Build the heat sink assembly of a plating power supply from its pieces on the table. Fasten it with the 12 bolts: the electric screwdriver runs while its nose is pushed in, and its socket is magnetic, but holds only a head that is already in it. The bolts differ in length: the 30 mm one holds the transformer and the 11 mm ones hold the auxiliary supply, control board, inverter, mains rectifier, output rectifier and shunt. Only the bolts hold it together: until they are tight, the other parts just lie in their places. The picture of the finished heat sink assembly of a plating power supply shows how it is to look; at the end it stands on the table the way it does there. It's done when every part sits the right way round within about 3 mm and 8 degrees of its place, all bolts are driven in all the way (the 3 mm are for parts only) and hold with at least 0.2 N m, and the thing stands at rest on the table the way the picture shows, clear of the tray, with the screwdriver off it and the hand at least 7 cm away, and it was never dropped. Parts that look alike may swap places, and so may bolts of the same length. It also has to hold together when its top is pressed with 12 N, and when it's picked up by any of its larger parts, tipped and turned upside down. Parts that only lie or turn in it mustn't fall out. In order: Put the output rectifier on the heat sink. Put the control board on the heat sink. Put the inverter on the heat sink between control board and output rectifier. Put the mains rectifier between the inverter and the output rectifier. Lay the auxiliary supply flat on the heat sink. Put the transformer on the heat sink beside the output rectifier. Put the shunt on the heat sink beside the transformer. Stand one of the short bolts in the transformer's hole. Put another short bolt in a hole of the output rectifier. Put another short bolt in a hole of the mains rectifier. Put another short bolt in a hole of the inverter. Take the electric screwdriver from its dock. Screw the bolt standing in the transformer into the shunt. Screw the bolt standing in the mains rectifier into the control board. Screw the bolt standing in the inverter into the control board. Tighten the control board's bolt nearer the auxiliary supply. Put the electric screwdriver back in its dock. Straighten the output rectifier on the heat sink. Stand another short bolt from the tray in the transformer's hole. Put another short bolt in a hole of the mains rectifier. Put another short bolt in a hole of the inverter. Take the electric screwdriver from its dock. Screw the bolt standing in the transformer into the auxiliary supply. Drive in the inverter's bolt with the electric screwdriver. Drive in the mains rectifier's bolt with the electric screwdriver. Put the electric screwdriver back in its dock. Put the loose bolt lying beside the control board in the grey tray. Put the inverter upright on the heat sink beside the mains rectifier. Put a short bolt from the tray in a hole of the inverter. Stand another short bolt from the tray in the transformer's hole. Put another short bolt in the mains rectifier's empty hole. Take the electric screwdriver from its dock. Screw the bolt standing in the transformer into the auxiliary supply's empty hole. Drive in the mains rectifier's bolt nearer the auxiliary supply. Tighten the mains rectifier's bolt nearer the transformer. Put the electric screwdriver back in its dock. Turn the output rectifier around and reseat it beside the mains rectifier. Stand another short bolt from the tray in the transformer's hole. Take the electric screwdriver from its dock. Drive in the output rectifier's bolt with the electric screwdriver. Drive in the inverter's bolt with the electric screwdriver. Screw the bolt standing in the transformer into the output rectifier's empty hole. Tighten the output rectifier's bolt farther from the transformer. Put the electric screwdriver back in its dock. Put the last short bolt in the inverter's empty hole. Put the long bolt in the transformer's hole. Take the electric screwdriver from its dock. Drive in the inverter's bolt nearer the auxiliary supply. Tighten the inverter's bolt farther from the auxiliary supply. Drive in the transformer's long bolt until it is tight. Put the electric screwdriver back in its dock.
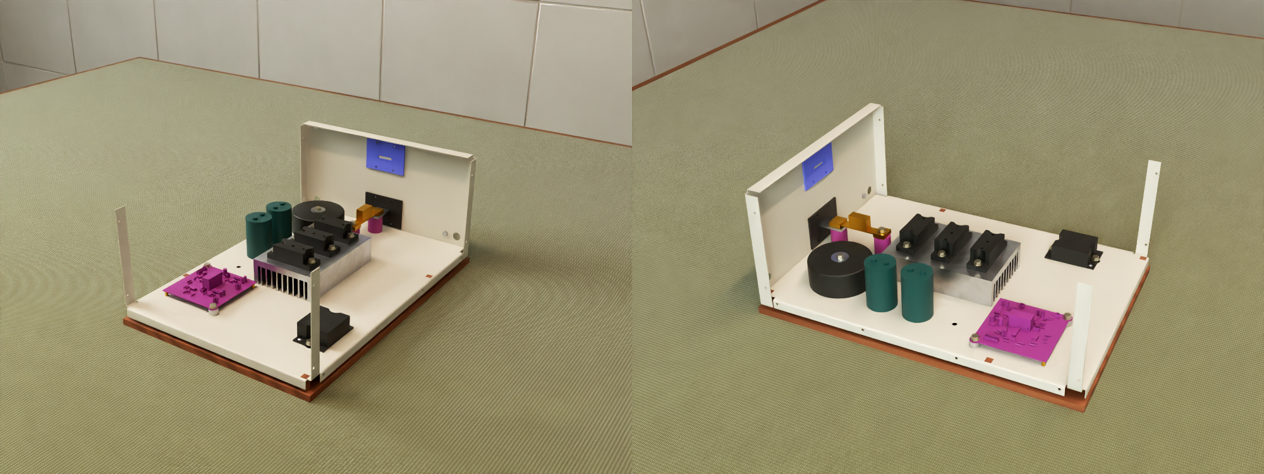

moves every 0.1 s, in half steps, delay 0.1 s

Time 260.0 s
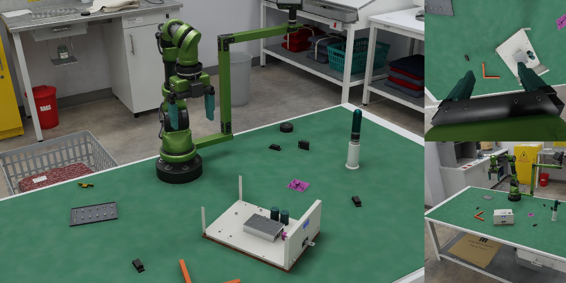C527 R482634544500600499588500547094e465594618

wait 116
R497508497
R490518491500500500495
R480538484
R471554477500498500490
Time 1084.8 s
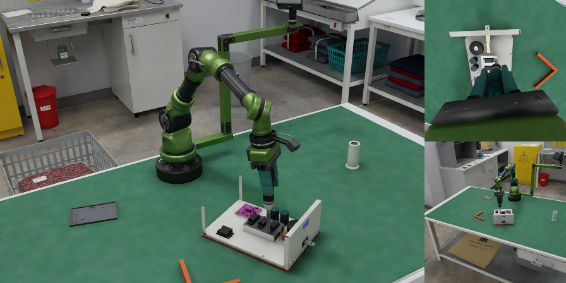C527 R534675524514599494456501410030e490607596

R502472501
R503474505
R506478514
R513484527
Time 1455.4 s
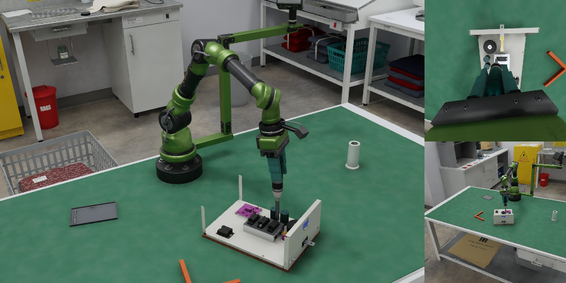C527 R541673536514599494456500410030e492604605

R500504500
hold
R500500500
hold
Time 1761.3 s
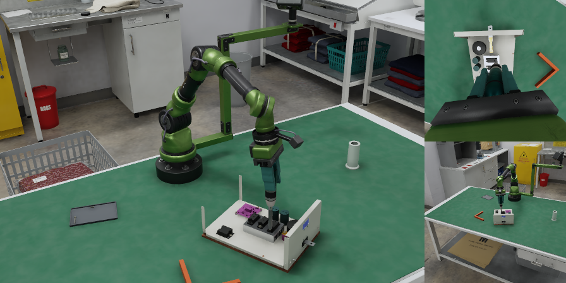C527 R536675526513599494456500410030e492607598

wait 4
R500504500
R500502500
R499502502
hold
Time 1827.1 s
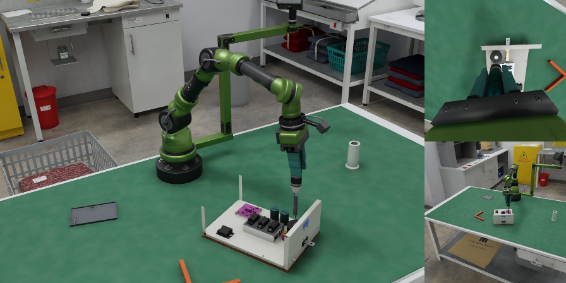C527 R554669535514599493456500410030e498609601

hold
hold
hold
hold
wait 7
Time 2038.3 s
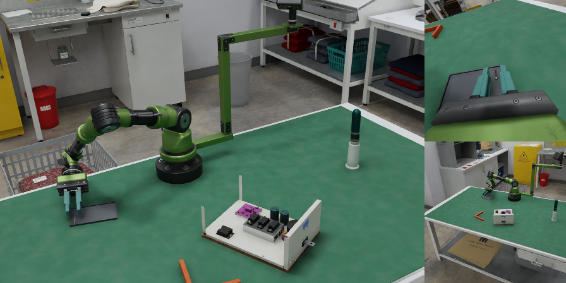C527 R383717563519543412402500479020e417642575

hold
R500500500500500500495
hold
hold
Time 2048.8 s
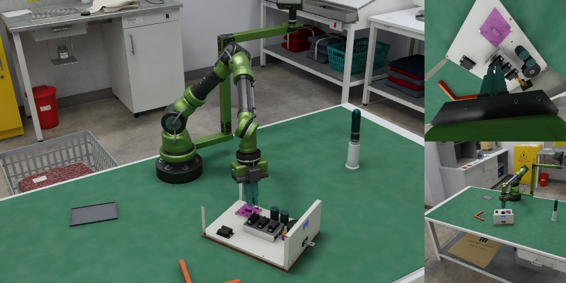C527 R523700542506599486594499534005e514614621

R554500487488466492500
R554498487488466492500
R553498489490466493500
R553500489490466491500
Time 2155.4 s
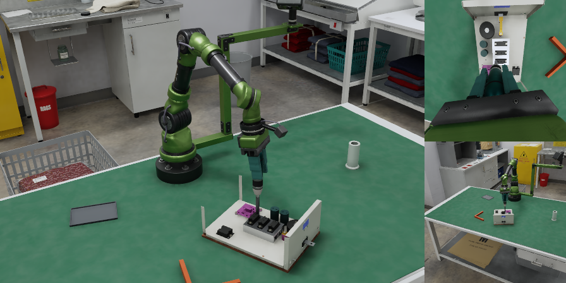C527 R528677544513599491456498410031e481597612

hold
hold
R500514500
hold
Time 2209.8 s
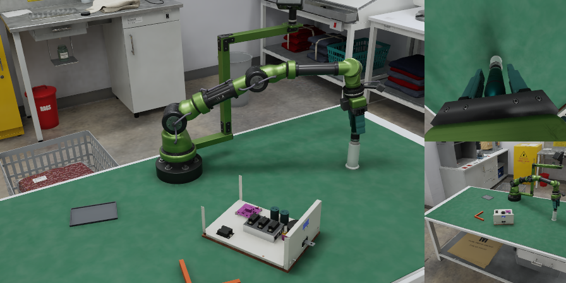C527 R620686632518598500511498401052e532637632

R490454499503500490500e473450486
R485438500502500488500e459436475
R480428498501500484500
R475426499501500482500
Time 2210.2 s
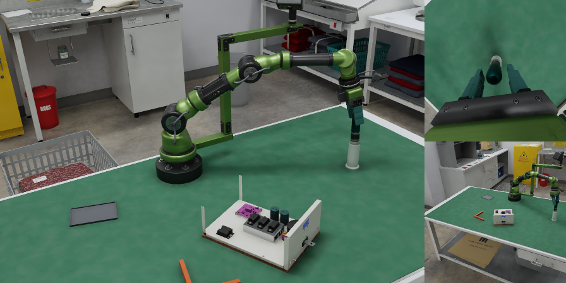C527 R618676631526597501511499401052e526627629

R473432498503498484500
R476448497502500488500
R484466497500500492500e466470488
R492482500502500494500
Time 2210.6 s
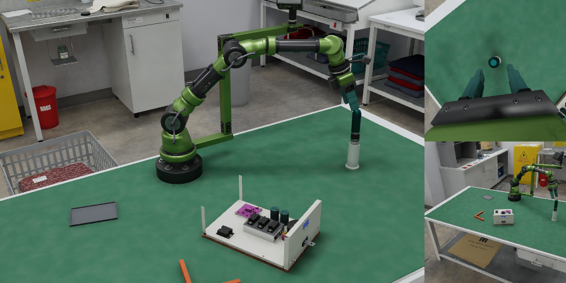C527 R613663631537593502511498401052e514613627

R496494499501500498500
hold
R500500500
hold
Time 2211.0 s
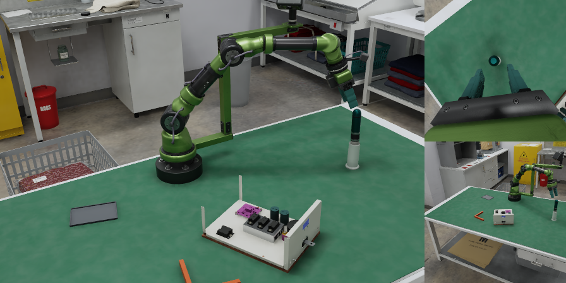C527 R612661631538592503511498401052e512611625

hold
hold
hold
hold
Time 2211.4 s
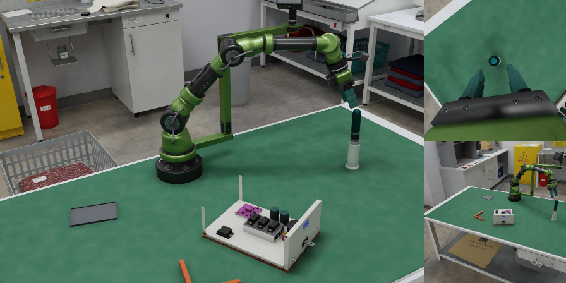C527 R612661631538592503511498401052e512611625

hold
hold
hold
hold
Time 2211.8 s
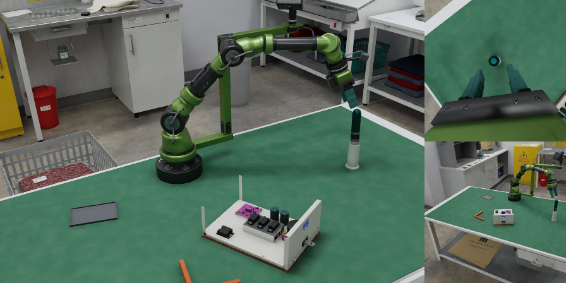C527 R612661631538592503511498401052e512611625

done
